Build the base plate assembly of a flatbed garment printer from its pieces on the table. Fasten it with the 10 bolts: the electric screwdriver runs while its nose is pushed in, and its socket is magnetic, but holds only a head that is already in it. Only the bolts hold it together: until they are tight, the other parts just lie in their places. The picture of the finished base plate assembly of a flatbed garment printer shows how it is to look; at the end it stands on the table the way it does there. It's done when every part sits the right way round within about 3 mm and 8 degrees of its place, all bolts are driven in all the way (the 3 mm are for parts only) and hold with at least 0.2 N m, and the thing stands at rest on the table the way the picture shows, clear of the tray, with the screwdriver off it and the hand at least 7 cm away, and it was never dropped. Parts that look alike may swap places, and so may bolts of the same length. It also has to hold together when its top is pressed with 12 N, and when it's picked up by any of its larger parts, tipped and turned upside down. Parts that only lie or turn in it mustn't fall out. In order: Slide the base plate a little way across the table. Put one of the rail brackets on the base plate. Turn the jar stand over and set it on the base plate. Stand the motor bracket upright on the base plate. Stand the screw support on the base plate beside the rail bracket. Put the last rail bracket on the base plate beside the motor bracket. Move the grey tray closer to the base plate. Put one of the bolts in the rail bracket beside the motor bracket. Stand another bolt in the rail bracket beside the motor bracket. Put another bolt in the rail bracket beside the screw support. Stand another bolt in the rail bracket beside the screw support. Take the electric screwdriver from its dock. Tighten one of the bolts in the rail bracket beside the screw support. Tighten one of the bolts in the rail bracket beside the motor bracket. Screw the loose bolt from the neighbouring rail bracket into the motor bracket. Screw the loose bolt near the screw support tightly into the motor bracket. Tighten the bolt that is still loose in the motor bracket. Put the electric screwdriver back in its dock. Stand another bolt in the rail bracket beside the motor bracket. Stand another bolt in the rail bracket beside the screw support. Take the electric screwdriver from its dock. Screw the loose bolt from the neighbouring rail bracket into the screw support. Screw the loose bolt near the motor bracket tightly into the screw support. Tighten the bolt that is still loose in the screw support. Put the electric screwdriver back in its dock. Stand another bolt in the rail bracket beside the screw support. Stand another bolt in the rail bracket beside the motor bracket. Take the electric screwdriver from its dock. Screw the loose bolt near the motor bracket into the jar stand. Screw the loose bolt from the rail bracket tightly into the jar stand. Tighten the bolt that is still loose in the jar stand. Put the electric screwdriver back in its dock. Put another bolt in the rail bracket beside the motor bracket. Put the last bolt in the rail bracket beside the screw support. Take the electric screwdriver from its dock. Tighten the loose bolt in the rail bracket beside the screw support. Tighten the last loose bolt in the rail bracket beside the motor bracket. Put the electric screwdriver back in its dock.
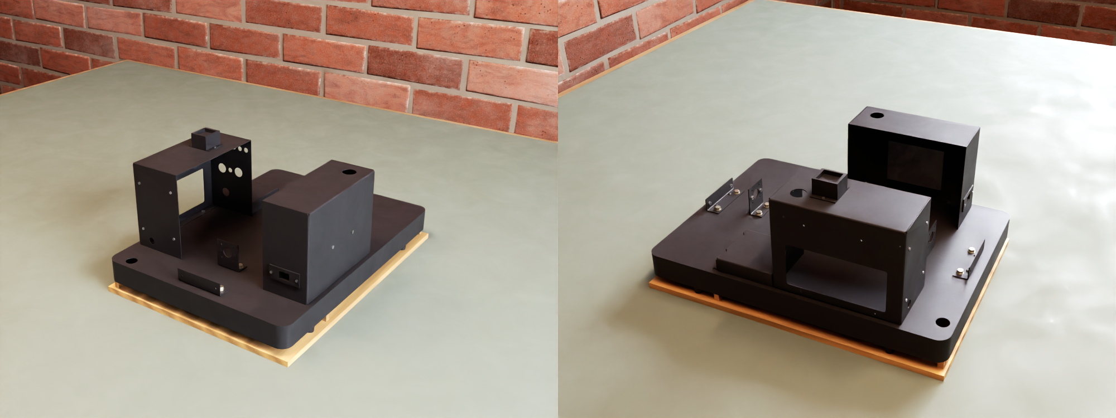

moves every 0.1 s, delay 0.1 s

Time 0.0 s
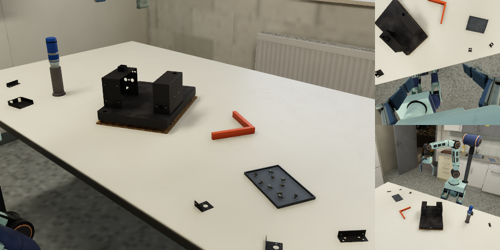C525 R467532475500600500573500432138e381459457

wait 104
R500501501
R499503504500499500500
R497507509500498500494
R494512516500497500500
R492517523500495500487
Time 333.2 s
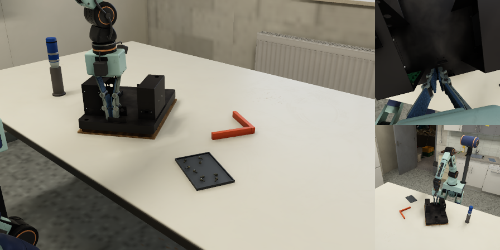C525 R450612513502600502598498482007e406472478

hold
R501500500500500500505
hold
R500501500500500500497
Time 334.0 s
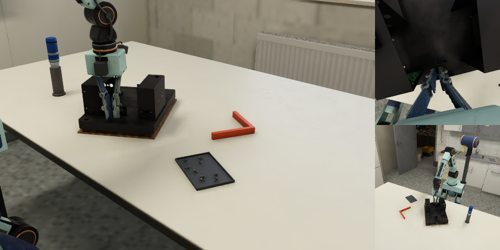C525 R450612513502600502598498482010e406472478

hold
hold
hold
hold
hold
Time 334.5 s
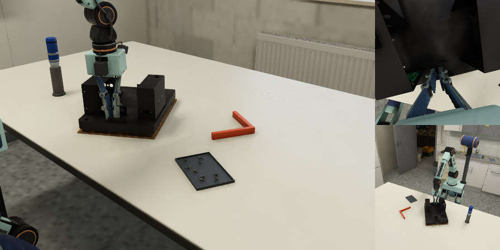C525 R450612513502600502598498482010e406472478

R500498500
R500493500e500492499
R500487500e501487499
R500487500e501486500
hold
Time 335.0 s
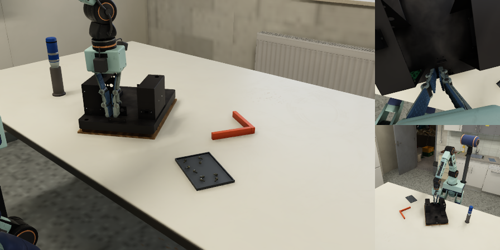C525 R450608513502600502598498482010e406468478

hold
R500500500
hold
hold
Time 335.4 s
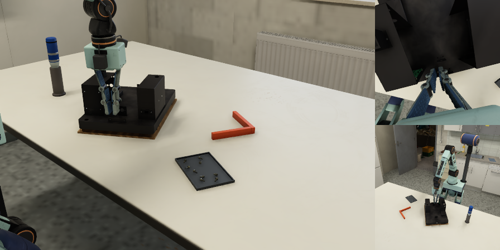C525 R450608513502600502598498482010e406468478

hold
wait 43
R500496500500500501500
R500491500
R500484500501500501500
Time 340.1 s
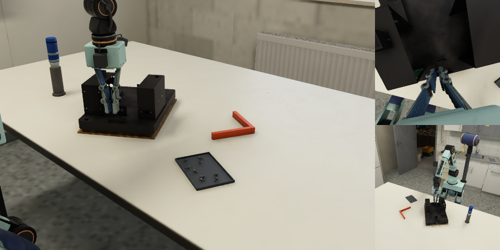C525 R450606513502600502598499482010e406467477

R499479499
R503475498
R507475496
R515482490
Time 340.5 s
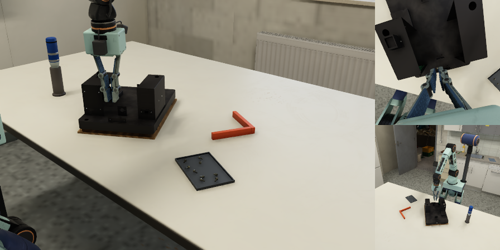C525 R452594511501600503598499482010e400464472

R522491485499501500500
R529501479499502501500
R535508476
R537513474499502500500
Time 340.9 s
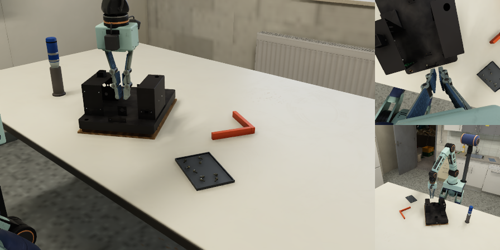C525 R465595502500600502598500480010e406466471

R537515472
R537515473500502499500
R538514473500502499504
R537514474499502499500
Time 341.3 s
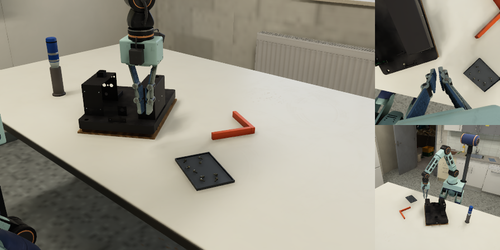C525 R480601491500600502597500477012e418472469

R537516474
R537517474499502499497
R538517474
R538515475500502500500
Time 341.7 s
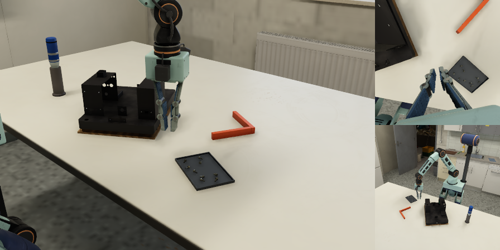C525 R498609478500600500597500475011e431481467

R537515477
R531513480499501499500
R525511483499501499500
R517508487500501499500
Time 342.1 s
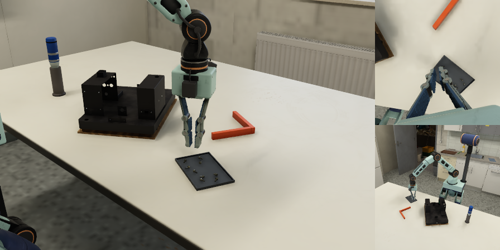C525 R511614470499600500596501473011e441491463

R510506492500501499504
R505502496
hold
R500500500500500499497
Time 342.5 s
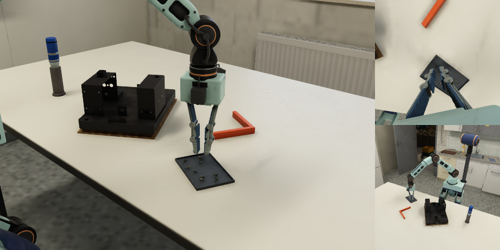C525 R513616468500600500596500472015e443493462

hold
hold
hold
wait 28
R499503498
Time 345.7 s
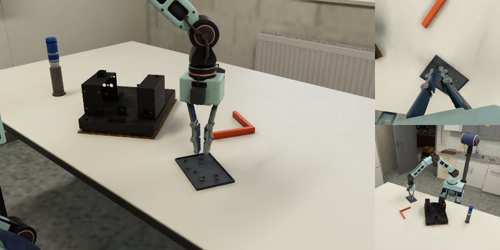C525 R513616468501600500596499472012e443493462

R499505497500499500500
R498508496
R498510496500499500500
R499511496500498500500
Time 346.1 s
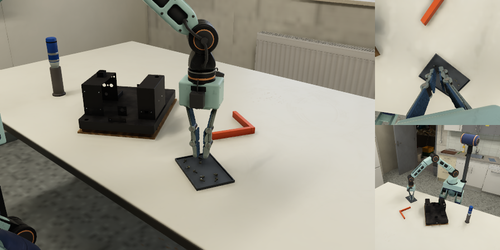C525 R512620467500600500596500474012e444494461

R499510497
R499506498
R500503499
hold
